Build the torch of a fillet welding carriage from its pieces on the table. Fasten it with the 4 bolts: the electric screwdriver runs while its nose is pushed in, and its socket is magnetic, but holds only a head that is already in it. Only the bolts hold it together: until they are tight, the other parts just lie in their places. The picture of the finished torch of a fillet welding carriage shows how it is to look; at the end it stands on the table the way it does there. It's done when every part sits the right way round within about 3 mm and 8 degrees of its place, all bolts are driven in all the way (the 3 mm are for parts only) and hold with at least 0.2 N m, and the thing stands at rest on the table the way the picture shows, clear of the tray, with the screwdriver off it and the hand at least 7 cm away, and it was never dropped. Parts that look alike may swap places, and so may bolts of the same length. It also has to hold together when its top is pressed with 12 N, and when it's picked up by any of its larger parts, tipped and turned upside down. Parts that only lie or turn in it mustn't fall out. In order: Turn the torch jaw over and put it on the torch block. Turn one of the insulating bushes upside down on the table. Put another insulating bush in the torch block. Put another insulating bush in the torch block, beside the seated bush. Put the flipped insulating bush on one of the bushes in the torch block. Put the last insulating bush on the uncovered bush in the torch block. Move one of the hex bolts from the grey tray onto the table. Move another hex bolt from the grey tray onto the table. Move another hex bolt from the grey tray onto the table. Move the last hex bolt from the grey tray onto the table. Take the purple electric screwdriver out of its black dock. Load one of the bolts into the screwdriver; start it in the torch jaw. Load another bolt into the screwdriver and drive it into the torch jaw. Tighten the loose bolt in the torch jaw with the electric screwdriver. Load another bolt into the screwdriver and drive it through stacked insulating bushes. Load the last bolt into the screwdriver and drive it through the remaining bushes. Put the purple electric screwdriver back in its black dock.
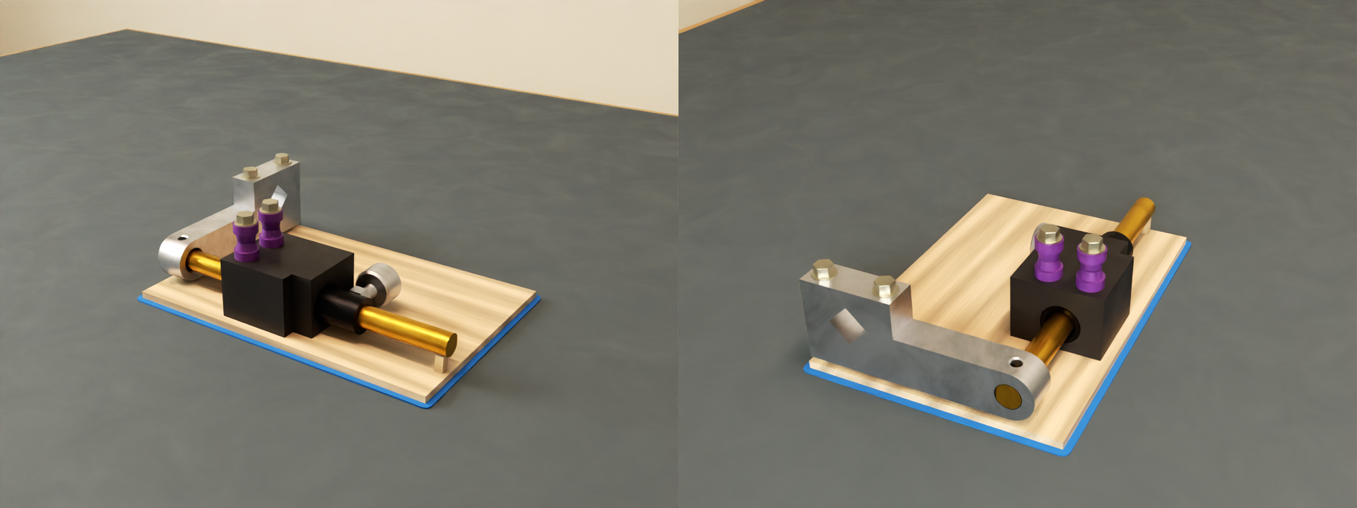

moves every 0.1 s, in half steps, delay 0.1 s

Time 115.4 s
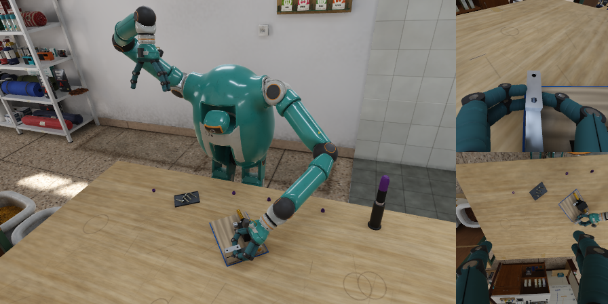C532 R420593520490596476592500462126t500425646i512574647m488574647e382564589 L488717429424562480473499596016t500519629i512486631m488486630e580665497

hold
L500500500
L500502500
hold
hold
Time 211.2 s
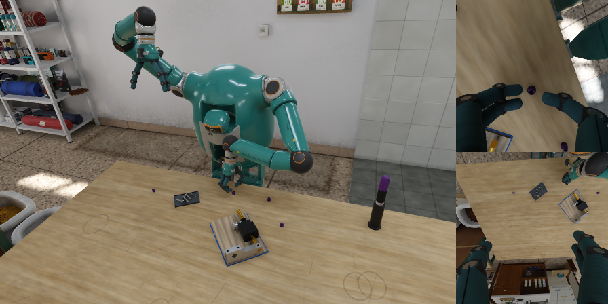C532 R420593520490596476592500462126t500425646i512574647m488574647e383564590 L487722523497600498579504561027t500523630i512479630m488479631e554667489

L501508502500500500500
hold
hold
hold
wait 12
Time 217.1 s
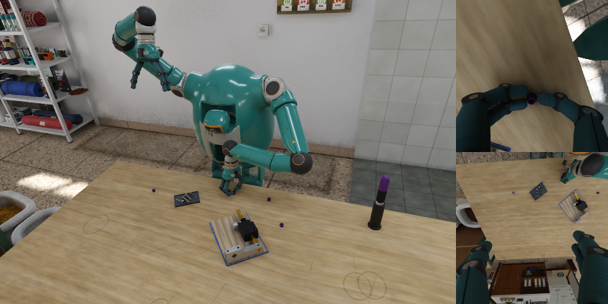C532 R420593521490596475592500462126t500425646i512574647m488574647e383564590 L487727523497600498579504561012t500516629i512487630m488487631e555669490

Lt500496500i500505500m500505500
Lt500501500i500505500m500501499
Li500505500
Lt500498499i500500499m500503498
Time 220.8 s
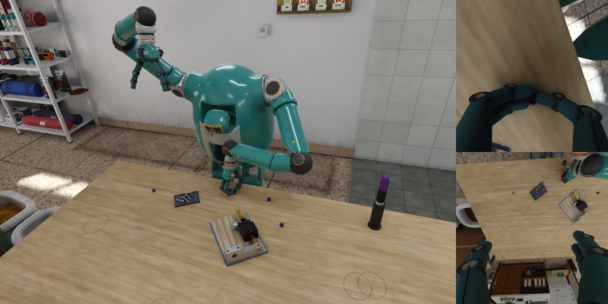C532 R420593521490596475592500462126t500425646i512574647m488574647e383564590 L487727523497600498579504561007t500515630i512493630m488488631e555669490

hold
hold
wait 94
L500498500
L500496500
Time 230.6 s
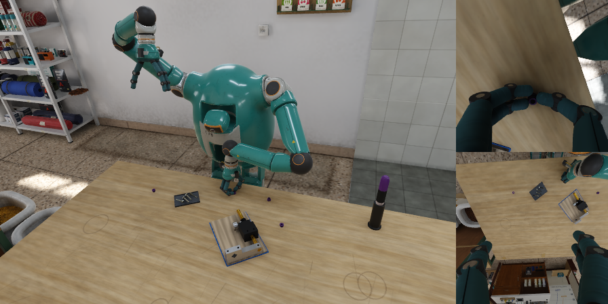C532 R420593521490596475592500462126t500425646i512574647m488574647e383564590 L487727523497600498579504561007t500515630i512493630m488488631e555669490

L500490500
L500486500
L500484500
L499484498
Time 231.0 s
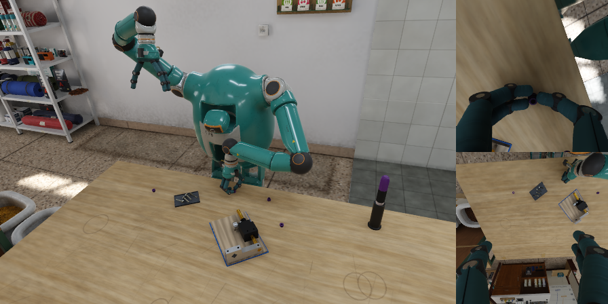C532 R420593521490596475592500462126t500425646i512574647m488574647e383564590 L487724523497600498579504561007t500515630i512493630m488489631e555669490

L499486498
L498492501
L498496501
hold
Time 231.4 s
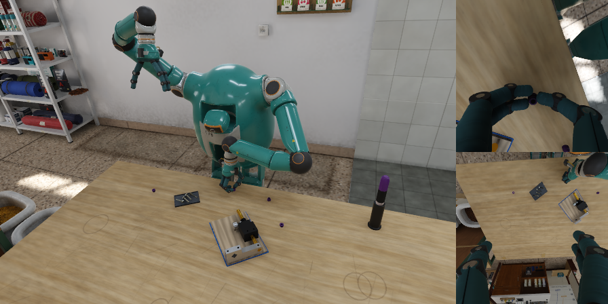C532 R420593521490596475592500462126t500425646i512574647m488574647e383564590 L486722523497600498579504561007t500515630i512493630m488489631e554668489

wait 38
Lm500504498
hold
hold
hold
hold
hold
hold
hold
hold
hold
hold
hold
hold
hold
hold
hold
hold
hold
hold
hold
hold
hold
hold
hold
hold
hold
hold
hold
hold
hold
hold
hold
hold
hold
hold
Lt500497498
hold
hold
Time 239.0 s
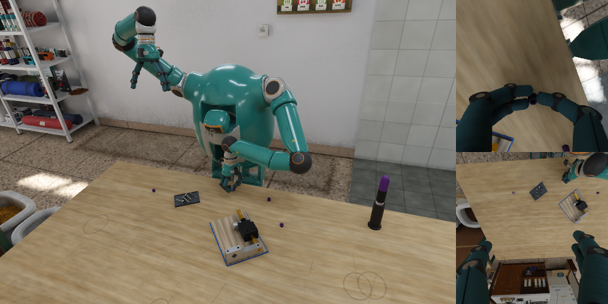C532 R420593521490596475592500462126t500425646i512574647m488574647e383564590 L486722523497600498579504561007t500515630i512493630m488489631e554668489

hold
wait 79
Lm500504499
hold
hold
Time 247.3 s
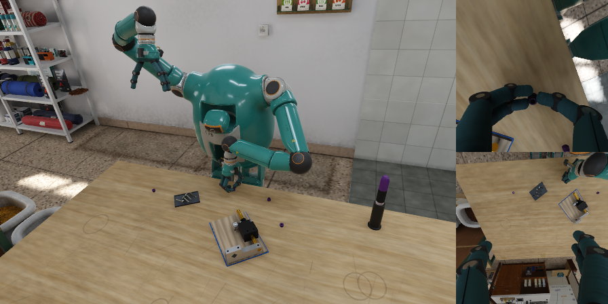C532 R420593521490596475592500462126t500425646i512574647m488574647e383564590 L486722523497600498579504561007t500515630i512493630m488488632e554668489

Lm500504498
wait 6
Lm500505497
hold
hold
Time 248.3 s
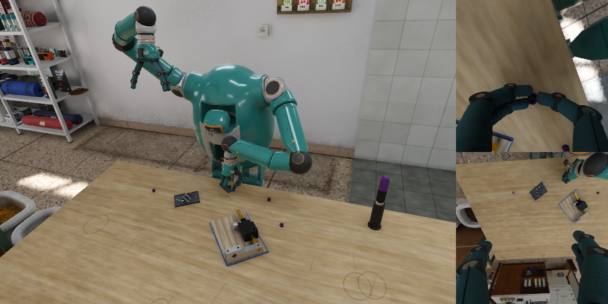C532 R420593521490596475592500462126t500425646i512574647m488574647e383564590 L486722523497600498579504561007t500515630i512493630m488488632e554668489

hold
hold
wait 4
Lt500498499
hold
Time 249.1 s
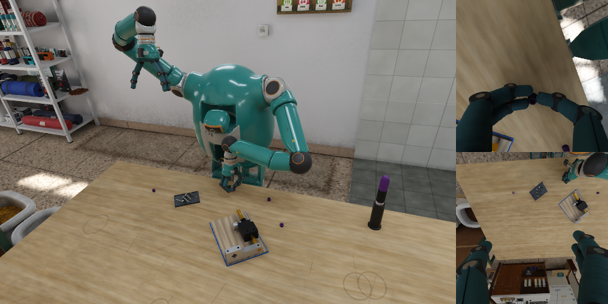C532 R420593521490596475592500462126t500425646i512574647m488574647e383564590 L486722523497600498579504561007t500515630i512493630m488488632e554668489

hold
hold
hold
hold
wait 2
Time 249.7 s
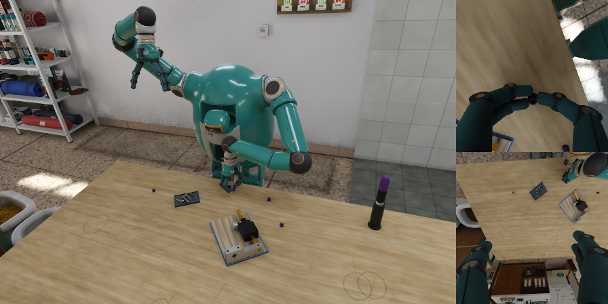C532 R420593521490596475592500462126t500425646i512574647m488574647e383564590 L486722523497600498579504561007t500515630i512493630m488489631e554668489

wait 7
L502496499
L501490497
L504488488500498500500
L508488473
L512488452500496500500e528466484
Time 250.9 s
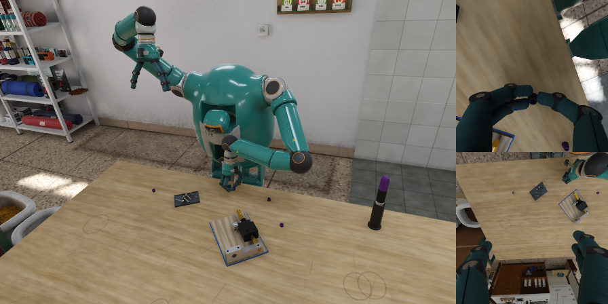C532 R420593521490596475592500462126t500425646i512574647m488574647e383564590 L487720521497600498579504561007t500515630i512493630m488489631e556665488

L516488433500494500500
L521484420500492500500
L525482414500492500500
L524484412500492500500
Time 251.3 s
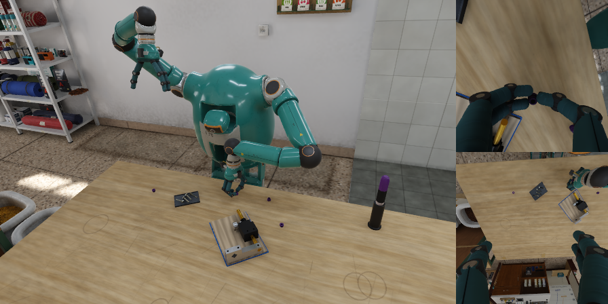C532 R420593520490596475592500462126t500425646i512574647m488574647e383564590 L490718508497600497576504565007t500515630i512493630m488489631e563658485

L524484412500492500500
L524482412499492498500
L523482410499492498500
L523482410500492500500
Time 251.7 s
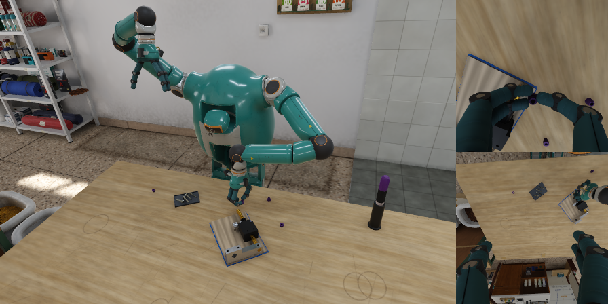C532 R420593521490596475592500462126t500425646i512574647m488574647e383564590 L496713486498600497572504570007t500515630i512493630m488489631e573648485

L524482412500492500500
L524482412498492501500
L523482415498494501500
L521486424500494500500
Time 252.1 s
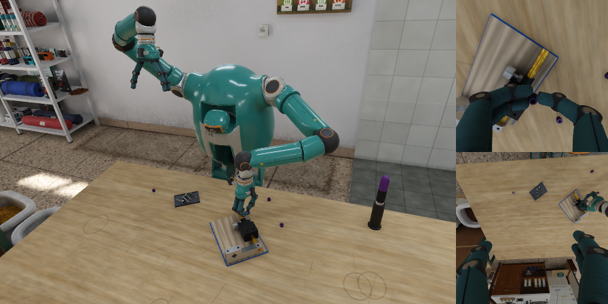C532 R420593521490596475592500462126t500425646i512574647m488574647e383564590 L502709467497600497567504574007t500515630i512493630m488489631e576642484

L517494443499494498500
L511508463
L505524481498498501500
L501530493
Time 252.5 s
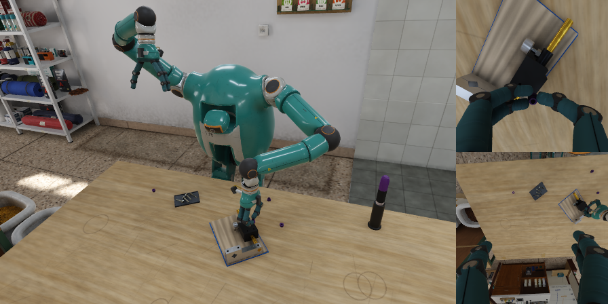C532 R420593520490596475592500462126t500425646i512574647m488574647e383564590 L505709456498600497565503576007t500515630i512493630m488489631e575642484

L500524500
L500514500
L500506500
hold
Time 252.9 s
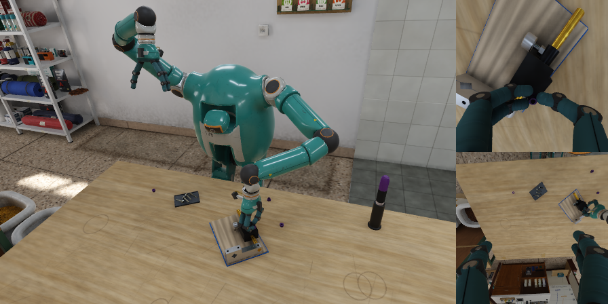C532 R420593521490596475592500462126t500425646i512574647m488574647e383564590 L505714455498600497565504576007t500515630i512493630m488489631e575644484

hold
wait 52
L500502500
hold
L500502500
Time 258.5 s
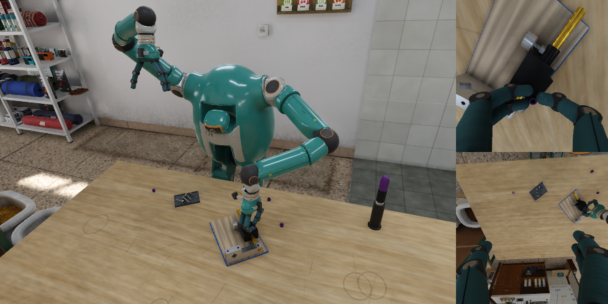C532 R420593521490596475592500462126t500425646i512574647m488574647e383564590 L505714455498600497565504576007t500515630i512493630m488489631e575644484

L500502500
L500504500
hold
L500502500
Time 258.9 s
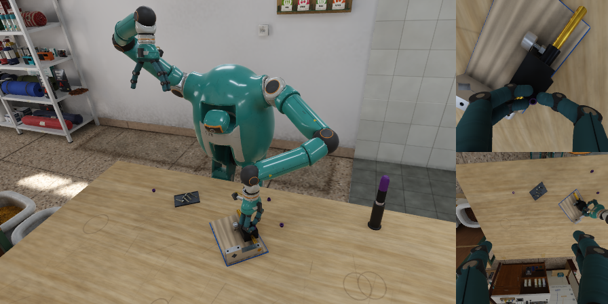C532 R420593521490596475592500462126t500425646i512574647m488574647e383564590 L505715455498600497565504576007t500515630i512493630m488489631e575644484

L500502500
L500504500
hold
L500502500
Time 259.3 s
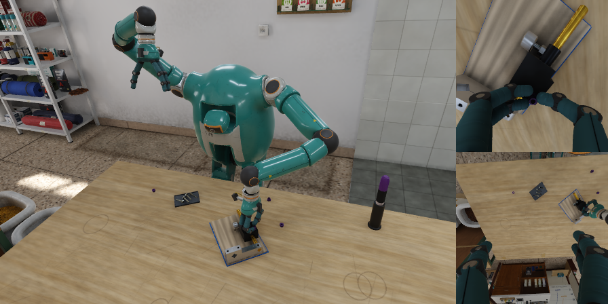C532 R420593521490596475592500462126t500425646i512574647m488574647e383564590 L505715455498600497565504576007t500515630i512493630m488489631e575645484

hold
L500502500
hold
hold
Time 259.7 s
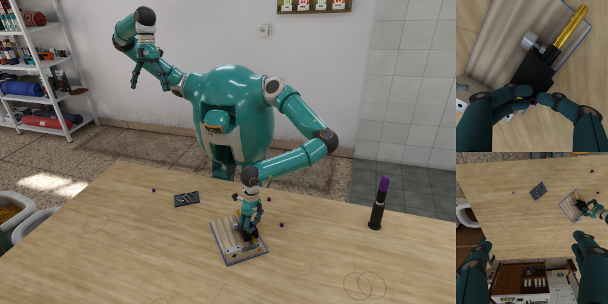C532 R420593521490596475592500462126t500425646i512574647m488574647e383564590 L505716455498600497565504576007t500515630i512493630m488489631e575645484

L500500500
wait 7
Lt500498499m500503498
Lt500499500m500501500
Lt500501500i500499500m500499500
Lt500503500i500497500m500497500
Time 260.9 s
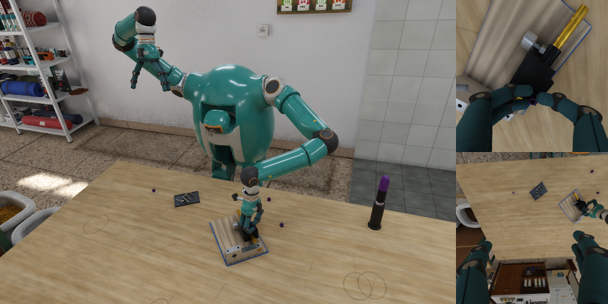C532 R420593521490596475592500462126t500425646i512574647m488574647e383564590 L505716455498600497565504576007t500515630i512493630m488489631e575645484

Lt500504500i500496500m500496500
Lt500506500i500489501m500493500
Lt500503500
Lt500501499m500496499
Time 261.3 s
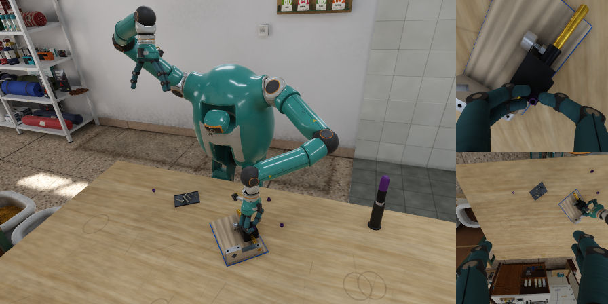C532 R420593521490596475592500462126t500425646i512574647m488574647e383564590 L505716455498600497565504576018t500520630i512486630m488484631e575645484

hold
hold
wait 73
L500496500
L500486500
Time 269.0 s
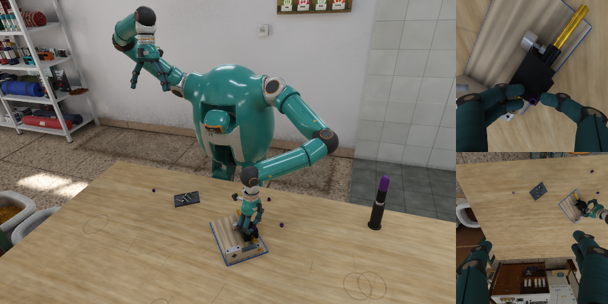C532 R420593521490596475592500462126t500425646i512574647m488574647e383564590 L505716455498600497565504576022t500520629i512481631m488481630e575645484

L503474501500502500500
L508466503500506500500
L518464508502516499500
L531462513502526499500
